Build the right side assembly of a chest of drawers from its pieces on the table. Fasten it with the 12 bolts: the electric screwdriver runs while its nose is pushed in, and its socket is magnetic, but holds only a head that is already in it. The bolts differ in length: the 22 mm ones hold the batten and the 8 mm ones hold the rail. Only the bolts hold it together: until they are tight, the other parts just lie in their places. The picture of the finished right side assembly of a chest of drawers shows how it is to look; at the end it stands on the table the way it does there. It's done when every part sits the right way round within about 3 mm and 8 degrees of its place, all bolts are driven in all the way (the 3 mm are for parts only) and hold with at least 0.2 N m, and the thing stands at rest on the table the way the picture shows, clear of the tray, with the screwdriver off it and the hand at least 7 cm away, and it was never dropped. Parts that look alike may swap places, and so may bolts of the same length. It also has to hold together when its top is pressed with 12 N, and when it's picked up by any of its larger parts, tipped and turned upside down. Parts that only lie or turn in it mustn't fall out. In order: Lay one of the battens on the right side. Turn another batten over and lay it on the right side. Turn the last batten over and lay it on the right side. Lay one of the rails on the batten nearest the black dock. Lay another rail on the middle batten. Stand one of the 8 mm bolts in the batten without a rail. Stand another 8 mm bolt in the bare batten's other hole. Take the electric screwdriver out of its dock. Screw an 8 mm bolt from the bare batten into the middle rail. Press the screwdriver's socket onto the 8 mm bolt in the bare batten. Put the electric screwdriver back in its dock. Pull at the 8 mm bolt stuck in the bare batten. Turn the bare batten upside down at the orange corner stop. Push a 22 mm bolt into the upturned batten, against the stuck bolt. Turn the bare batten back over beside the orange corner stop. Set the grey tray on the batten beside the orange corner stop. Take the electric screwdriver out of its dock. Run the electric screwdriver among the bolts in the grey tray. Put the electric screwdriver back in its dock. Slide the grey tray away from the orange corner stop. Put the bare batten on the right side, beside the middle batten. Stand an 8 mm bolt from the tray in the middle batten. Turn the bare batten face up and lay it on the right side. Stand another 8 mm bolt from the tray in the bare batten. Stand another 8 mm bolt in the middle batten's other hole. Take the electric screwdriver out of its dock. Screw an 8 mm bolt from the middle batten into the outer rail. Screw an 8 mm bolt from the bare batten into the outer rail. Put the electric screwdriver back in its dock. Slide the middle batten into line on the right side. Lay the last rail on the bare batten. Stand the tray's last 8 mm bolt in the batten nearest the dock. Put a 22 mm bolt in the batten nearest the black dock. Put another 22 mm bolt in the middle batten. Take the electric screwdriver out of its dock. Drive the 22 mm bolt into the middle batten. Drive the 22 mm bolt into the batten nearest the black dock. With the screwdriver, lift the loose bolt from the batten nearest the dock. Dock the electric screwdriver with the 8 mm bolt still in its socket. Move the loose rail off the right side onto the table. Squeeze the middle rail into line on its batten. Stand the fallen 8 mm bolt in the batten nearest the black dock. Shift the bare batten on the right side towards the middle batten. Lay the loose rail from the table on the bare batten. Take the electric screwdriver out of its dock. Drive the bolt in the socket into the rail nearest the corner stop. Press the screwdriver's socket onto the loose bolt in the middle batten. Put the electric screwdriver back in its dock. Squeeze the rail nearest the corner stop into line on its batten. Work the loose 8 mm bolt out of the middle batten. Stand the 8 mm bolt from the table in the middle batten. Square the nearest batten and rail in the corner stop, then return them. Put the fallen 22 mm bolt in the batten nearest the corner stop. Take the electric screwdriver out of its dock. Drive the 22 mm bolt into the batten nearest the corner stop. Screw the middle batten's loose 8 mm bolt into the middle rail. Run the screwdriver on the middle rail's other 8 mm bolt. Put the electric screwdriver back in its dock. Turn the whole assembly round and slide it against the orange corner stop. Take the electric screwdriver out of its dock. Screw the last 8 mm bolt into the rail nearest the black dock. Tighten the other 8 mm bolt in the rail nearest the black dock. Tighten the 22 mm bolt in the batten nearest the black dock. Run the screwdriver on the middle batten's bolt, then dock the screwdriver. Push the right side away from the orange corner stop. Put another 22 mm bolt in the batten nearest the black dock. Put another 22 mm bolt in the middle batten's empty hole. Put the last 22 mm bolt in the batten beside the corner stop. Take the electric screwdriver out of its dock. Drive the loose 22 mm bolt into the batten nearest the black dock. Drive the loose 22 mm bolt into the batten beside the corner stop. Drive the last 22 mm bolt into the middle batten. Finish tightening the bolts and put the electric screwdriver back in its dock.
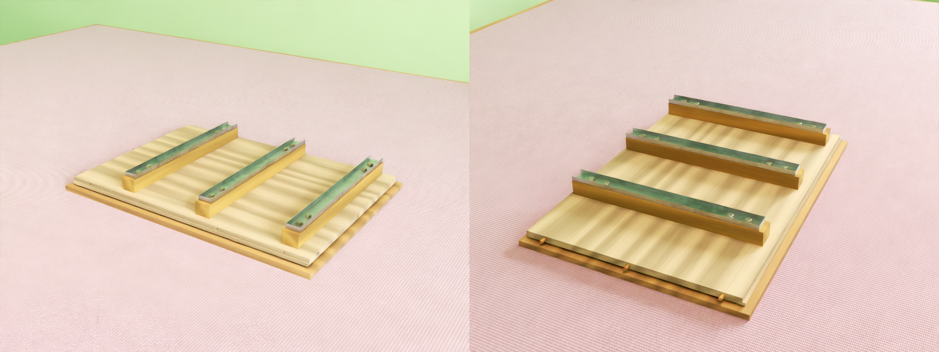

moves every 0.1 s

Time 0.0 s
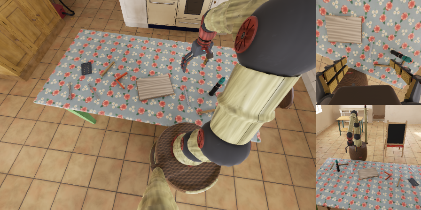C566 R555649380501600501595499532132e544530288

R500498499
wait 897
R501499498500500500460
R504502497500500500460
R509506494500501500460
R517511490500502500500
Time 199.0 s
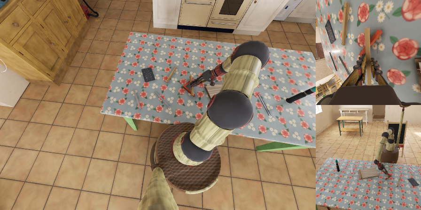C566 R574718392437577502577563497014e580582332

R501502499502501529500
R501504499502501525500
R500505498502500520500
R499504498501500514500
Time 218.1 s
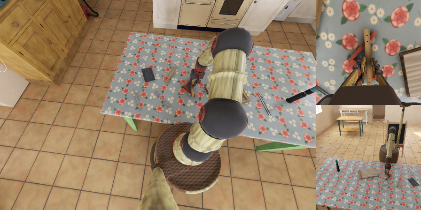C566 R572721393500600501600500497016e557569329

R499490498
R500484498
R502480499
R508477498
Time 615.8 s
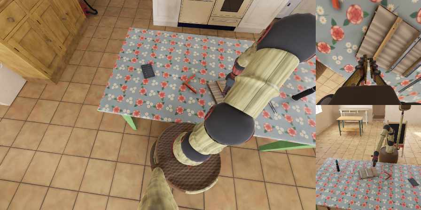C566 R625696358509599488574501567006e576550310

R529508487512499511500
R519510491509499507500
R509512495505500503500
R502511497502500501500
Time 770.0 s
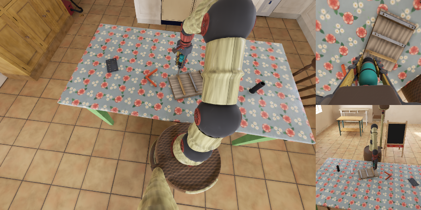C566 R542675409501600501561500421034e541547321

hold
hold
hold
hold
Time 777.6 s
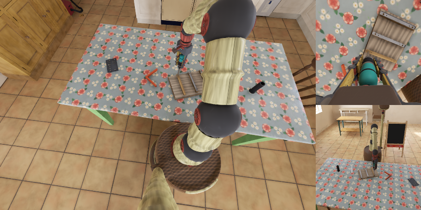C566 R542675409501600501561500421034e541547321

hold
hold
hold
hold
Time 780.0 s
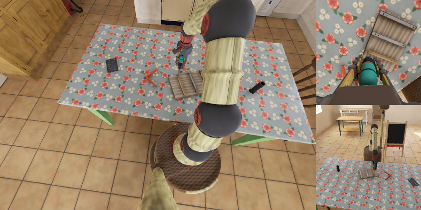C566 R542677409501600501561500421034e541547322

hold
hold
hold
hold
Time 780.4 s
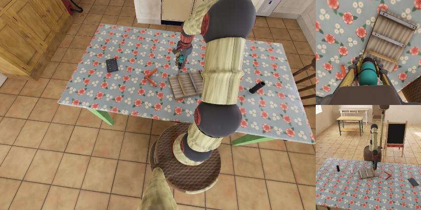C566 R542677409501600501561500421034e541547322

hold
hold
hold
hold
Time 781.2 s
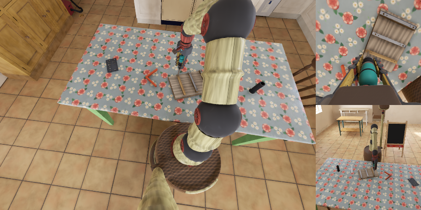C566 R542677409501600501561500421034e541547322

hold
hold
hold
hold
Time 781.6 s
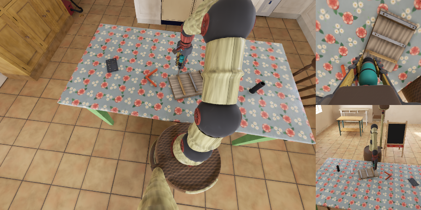C566 R542677409501600501561500421034e541547322

hold
hold
hold
hold
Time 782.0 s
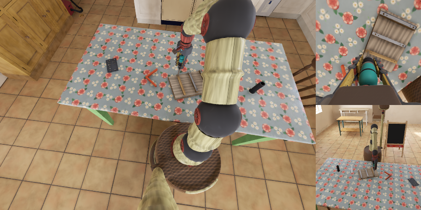C566 R542677409501600501561500421034e541547322

hold
hold
hold
hold
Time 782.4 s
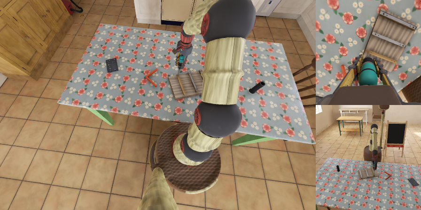C566 R542677409501600501561500421034e541547322

hold
hold
hold
hold
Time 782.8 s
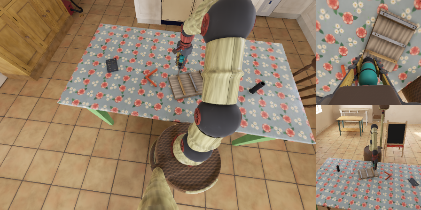C566 R542677409501600501561500421034e541547322

hold
hold
hold
hold
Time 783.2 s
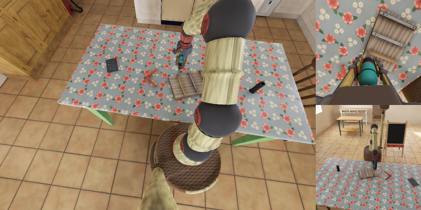C566 R542677409501600501561500421034e541547322

hold
hold
hold
hold
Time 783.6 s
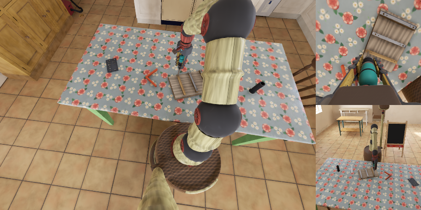C566 R542677409501600501561500421034e541547322

hold
hold
hold
hold
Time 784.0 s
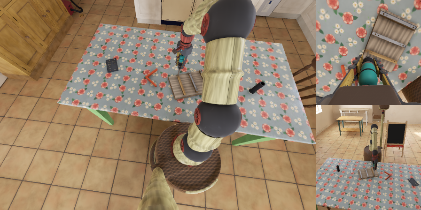C566 R542677409501600501561500421034e541547322

hold
hold
hold
hold
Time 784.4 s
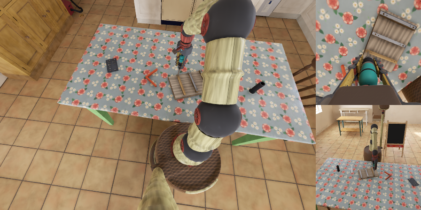C566 R542677409501600501561500421034e541547322

hold
hold
hold
hold
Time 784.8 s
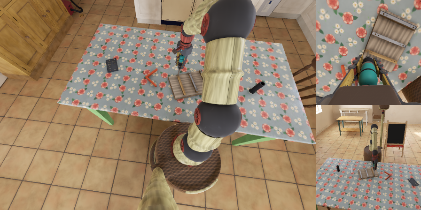C566 R542677409501600501561500421034e541547322

hold
hold
hold
hold
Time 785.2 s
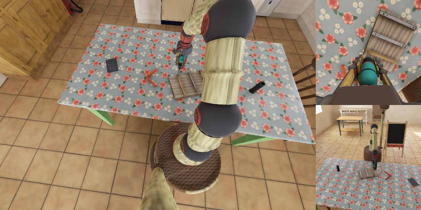C566 R542677409501600501561500421034e541547322

hold
hold
hold
hold
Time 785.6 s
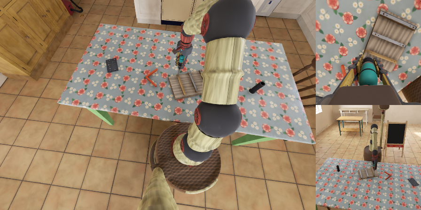C566 R542677409501600501561500421034e541547322

hold
hold
hold
hold
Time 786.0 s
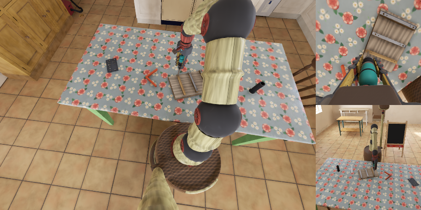C566 R542677409501600501561500421034e541547322

hold
hold
hold
hold
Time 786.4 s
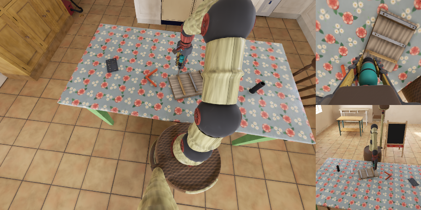C566 R542677409501600501561500421034e541547322

hold
hold
hold
hold
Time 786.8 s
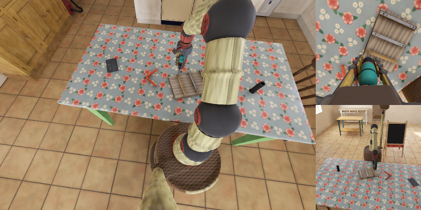C566 R542677409501600501561500421034e541547322

hold
hold
hold
hold
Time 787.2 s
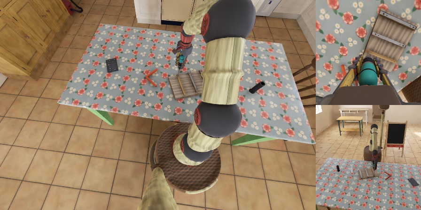C566 R542677409501600501561500421034e541547322

hold
hold
hold
hold
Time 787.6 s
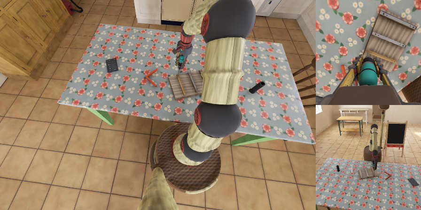C566 R542677409501600501561500421034e541547322

hold
hold
hold
hold
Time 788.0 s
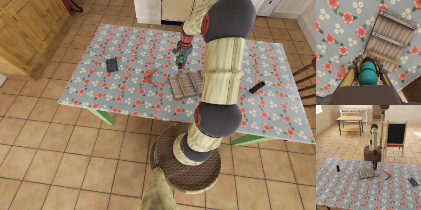C566 R542677409501600501561500421034e541547322

hold
hold
hold
hold
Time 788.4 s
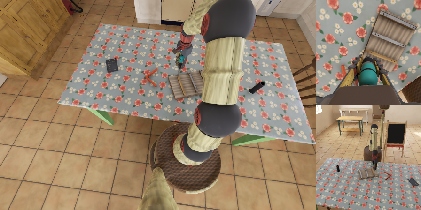C566 R542677409501600501561500421034e541547322

hold
hold
hold
hold
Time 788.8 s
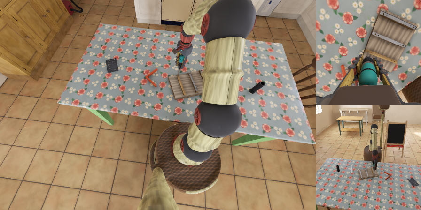C566 R542677409501600501561500421034e541547322

hold
hold
hold
hold
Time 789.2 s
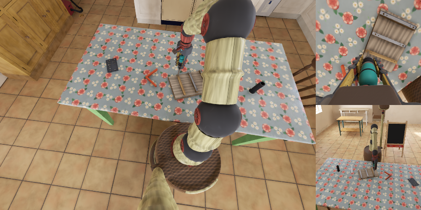C566 R542677409501600501561500421034e541547322

hold
hold
hold
hold
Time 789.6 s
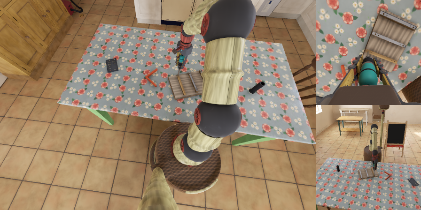C566 R542677409501600501561500421034e541547322

hold
hold
hold
hold
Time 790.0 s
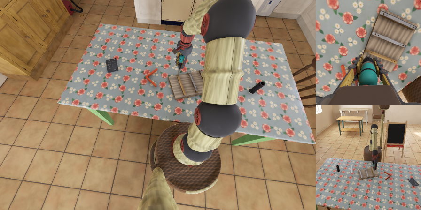C566 R542677409501600501561500421034e541547322

hold
hold
hold
hold
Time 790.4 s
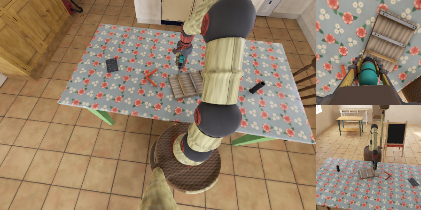C566 R542677409501600501561500421034e541547322

hold
hold
hold
hold
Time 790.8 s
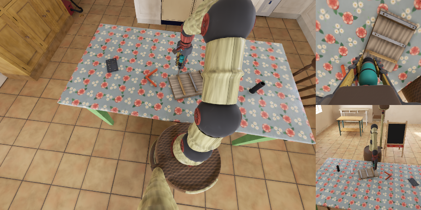C566 R542677409501600501561500421034e541547322

hold
R500498499
hold
hold
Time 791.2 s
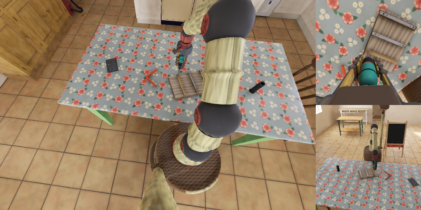C566 R542677409501600501561500421034e541547322

R500499498
hold
hold
hold
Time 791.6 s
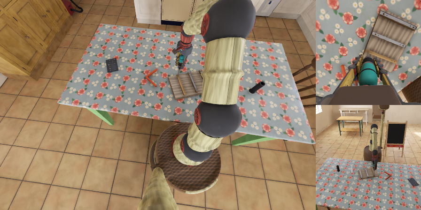C566 R542677409501600502561501421034e541547322

hold
hold
hold
hold
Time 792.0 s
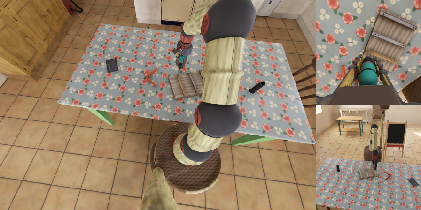C566 R542677409501600501561501421034e541547322

R500499499500499500500
hold
R500500499499498500500
R500500499500497500500
